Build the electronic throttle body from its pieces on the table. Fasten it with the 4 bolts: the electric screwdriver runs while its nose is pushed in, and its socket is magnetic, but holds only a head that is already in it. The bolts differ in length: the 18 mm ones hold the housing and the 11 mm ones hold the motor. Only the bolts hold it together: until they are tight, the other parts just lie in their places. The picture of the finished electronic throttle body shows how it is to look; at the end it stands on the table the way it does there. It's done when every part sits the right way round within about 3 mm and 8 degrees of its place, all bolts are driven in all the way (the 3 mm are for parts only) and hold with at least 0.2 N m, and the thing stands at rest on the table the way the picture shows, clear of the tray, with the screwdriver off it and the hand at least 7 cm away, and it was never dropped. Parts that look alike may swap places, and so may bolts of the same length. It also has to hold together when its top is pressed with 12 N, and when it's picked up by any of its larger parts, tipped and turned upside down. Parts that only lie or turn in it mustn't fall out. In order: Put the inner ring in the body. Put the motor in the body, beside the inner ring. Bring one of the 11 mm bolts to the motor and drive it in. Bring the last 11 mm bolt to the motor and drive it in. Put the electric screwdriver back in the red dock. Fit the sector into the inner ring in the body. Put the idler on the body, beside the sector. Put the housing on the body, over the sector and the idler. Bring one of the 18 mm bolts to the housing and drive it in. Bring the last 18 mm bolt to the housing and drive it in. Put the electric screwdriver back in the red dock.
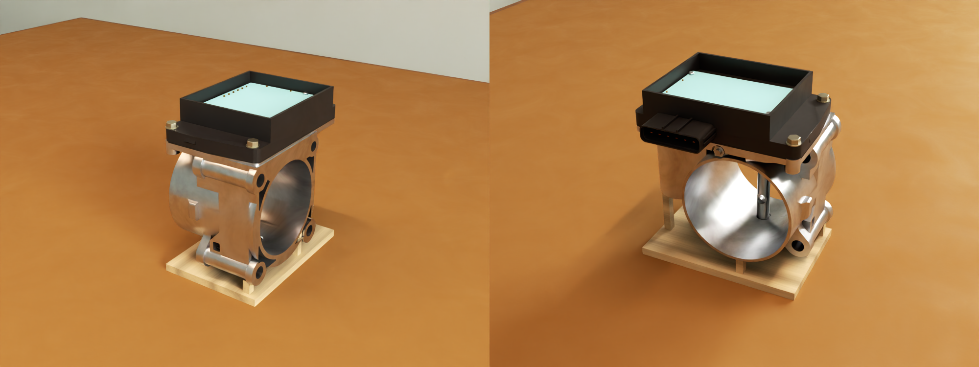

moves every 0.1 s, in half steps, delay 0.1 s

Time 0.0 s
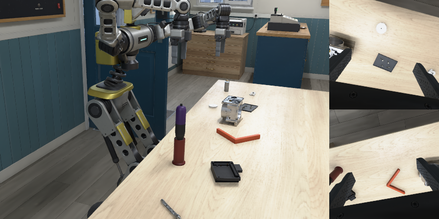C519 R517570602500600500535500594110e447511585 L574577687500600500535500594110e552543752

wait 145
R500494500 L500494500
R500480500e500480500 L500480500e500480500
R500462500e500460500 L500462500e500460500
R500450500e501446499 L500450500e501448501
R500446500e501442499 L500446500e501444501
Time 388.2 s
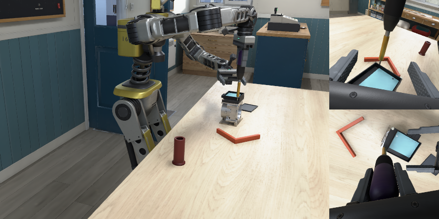C519 R586577618499600500476500597035e540525562 L584601634508515401400500492090e546585751

R500506500
R500506500
R500504500
hold
hold
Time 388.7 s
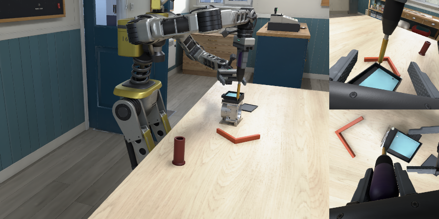C519 R586579618499600500476500597035e540526562 L584601634508515401400500492090e546585751

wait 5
R500500500
R500504500
R499508501
R499508501
R500510500
R500512500e499502499
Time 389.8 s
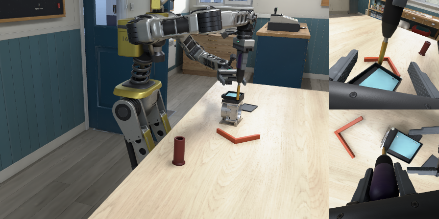C519 R586581618499600500476500597035e540527562 L584601634508515401400500492090e546585751

R500510500
R500510500
hold
hold
hold
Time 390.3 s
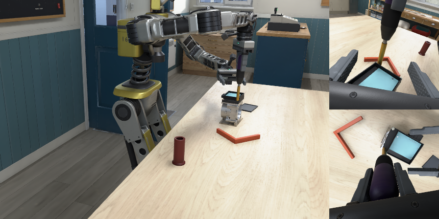C519 R586582618500600500476500597035e540527562 L584601634508515401400500492090e547585751

R500508500
hold
hold
R500508500
hold
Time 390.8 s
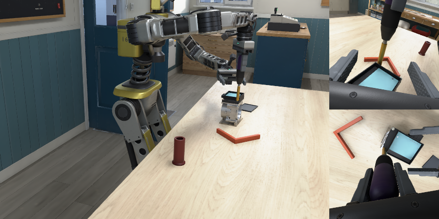C519 R586582618499600500476500597035e540527562 L584601634508515401400500492090e547585751

hold
R500508500
hold
R500508500
hold
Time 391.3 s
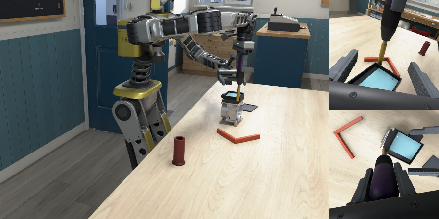C519 R586582618499600500476500597035e540527562 L584601634508515401400500492090e547585751

R500510500
hold
hold
R499508499
hold
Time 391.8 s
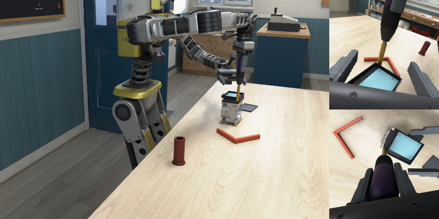C519 R586582618499600500476500597035e540528562 L584601634508515401400500492090e547585751

hold
R500510500
hold
hold
hold
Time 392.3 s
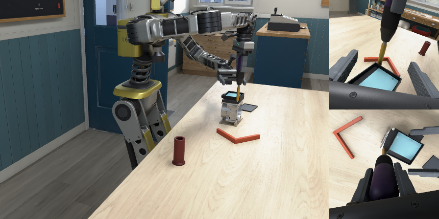C519 R586583618500600500476500597035e540528562 L584601634508515401400500492090e547585751

hold
R500510500
hold
hold
hold
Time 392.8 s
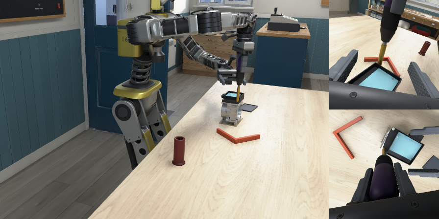C519 R586583618500600500476500597035e540528562 L584601634508515401400500492090e547585751

hold
hold
R499510499
hold
R500510500
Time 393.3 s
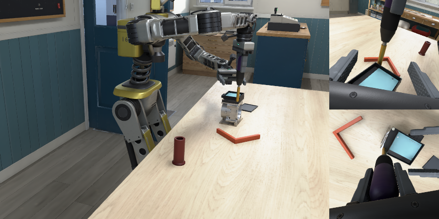C519 R586583618500600500476500597035e540528562 L584601634508515401400500492090e547585751

hold
hold
hold
hold
hold
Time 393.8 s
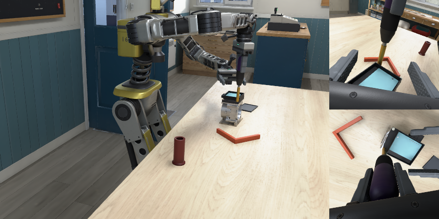C519 R586583618500600500476500597035e540528562 L584601634508515401400500492090e547585751

hold
hold
hold
R500508500501504501500
hold
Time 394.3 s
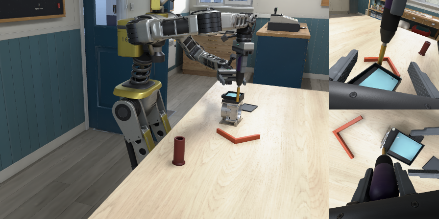C519 R586583618500600500476500597035e540528562 L584601634508515401400500492090e547585751

hold
hold
hold
hold
hold
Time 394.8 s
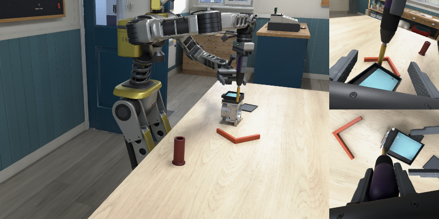C519 R586583618499600500477500597035e540528562 L584601634508515401400500492090e547585751

hold
hold
R500506500
R500500500
R500492500
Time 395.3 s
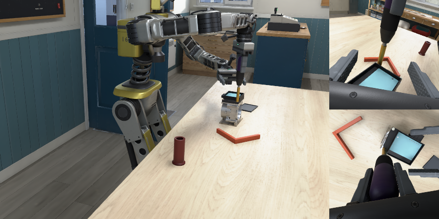C519 R586583618499600500477500597035e540528562 L584601634508515401400500492090e547585751

R499486501
R499478501
R500462500
R500458500
R500466500
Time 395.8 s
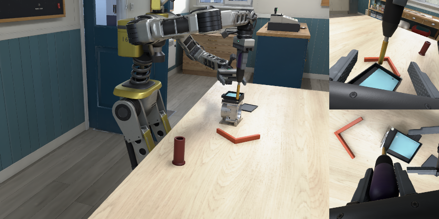C519 R586577618499600500477499597035e540525562 L584601634508515401400500492090e547585751

R500476500e497482503
R500486500
hold
hold
hold
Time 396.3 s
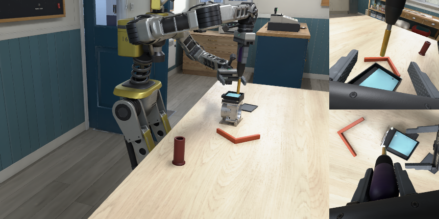C519 R586573618499600500477499597035e540523563 L584601634508515401400500492090e547585751

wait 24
R495498494500502500500 L498498504
R483498478500510500500 L498490515
R468500459500520500500 L497480530
R454502437500530500500 L495470545
R443502422500536500500 L494464556
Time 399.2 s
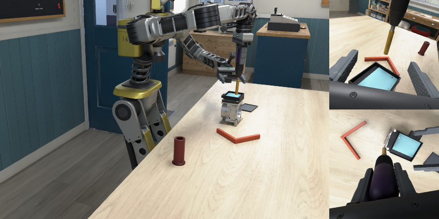C519 R581574612499600501487499599035e534523553 L584598638508515401400500492090e544581756

R438502416500540500500e430496423 L496460561
R438502416500540500500 L494462556
R438502416499540501500 L495468548
R438502416499540501500 L497474538
R436504415499540501500 L499482525
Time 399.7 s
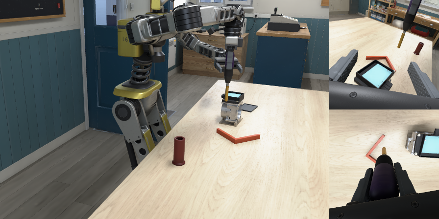C519 R564575589500600500524499597035e513524534 L583588653508515401400500492090e536569766

R438504413500542500500e405510451 L498488513
R440504416500542500500
R439502418500540500500
R438502416500540503500
R438502416500540503500
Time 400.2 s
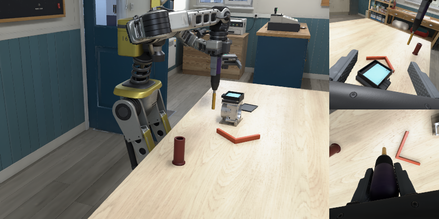C519 R548576566501600501559499581035e486530523 L582586656508515401400500492090e535567767

R438502416500540500500
R438502416500540500500
R438502416500540500500
R438504416499540501500
R439502418499540501500
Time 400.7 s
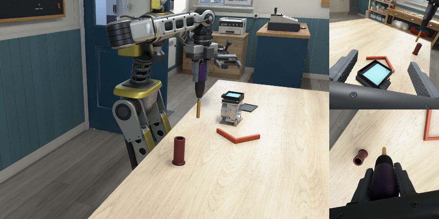C519 R530578543501600501585499552035e459538523 L582586655508515401400500492090e535567767

R442502421500538500500
R448506431500534500500
R460512447499526501500e462522515
R480518469499514501500
R495516488 L501500501
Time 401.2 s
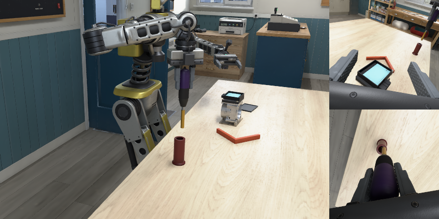C519 R517580525501600501597499524035e446543528 L582587655508515401400500492090e535568767

R500508497500502500500
hold
hold
hold
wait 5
R500502503
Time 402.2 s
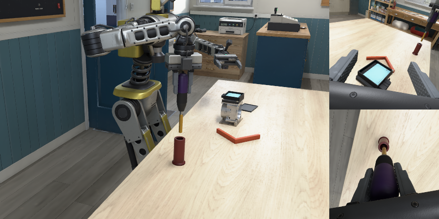C519 R517582524500600501597499523035e446543528 L582586656508515401400500492090e535568767

R498518504
R497540503
R497568500
R499584499
R500580500
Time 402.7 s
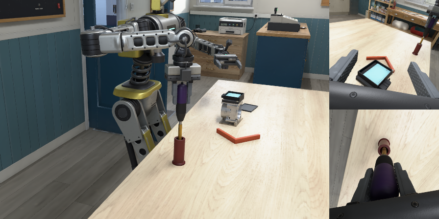C519 R516597524500600501597500523035e444544529 L582586656508515401400500492090e535568767

R500564500
R499544501
R499528501
R501520501
R501516501
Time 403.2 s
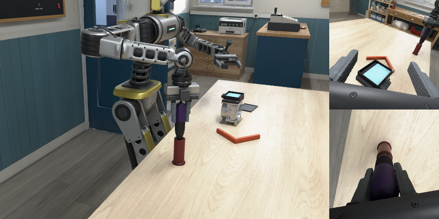C519 R516609524500600500597499523035e445543528 L582586656508515401400500492090e535568767

R500508500
hold
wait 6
R500500503501498499519
hold
R500500503501500501500
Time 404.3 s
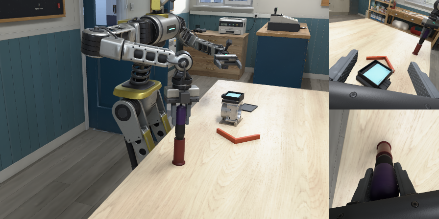C519 R516610524501600500597499524052e444543528 L582586656508515401400500492090e535568767

hold
hold
hold
R500496500
R500478500
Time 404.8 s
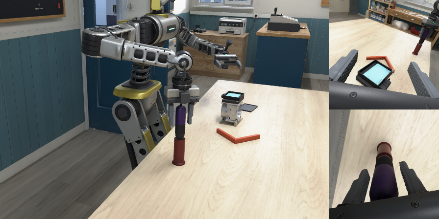C519 R516610524500600500597500524054e445543528 L582586656508515401400500492090e535568767

R500458500
R500434500
R500418500
R501420499
R501434499
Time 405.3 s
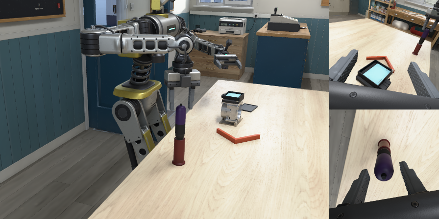C519 R516592524501600500597499524054e444543529 L582586656508515401400500492090e535568767

R500454500
R500472500
R500488500
hold
hold
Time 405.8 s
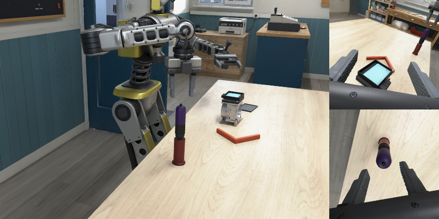C519 R516585524500600500597500523054e445543528 L582586656508515401400500492090e535568767

R500500500
hold
hold
hold
hold
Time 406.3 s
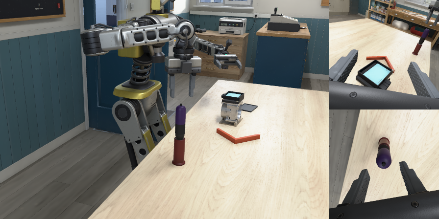C519 R516585524500600500597500523054e445543528 L582586656508515401400500492090e535568767

hold
hold
hold
hold
hold
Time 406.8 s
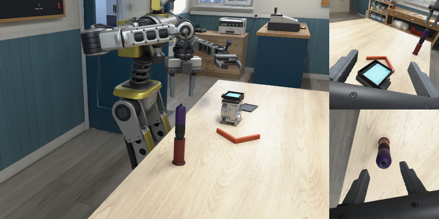C519 R516585524500600500597500524054e445543528 L582586656508515401400500492090e535568767

done
